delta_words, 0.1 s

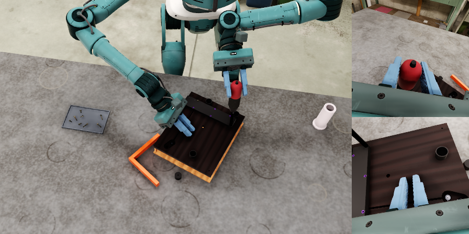R 47 1004 593, 62 70 -34, -48 -1 -88, 11. L 177 814 607, 9 39 -92, -99 8 -7, 34. Base. Camera 1830, 0 84 54, 100 0 0

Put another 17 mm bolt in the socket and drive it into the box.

R left 4 down 27 away 1 tipaway 2 tipleft 2 L left 5 down 2 away 5 tipaway 1 cw 1 tipright 1 close 24 B500500500
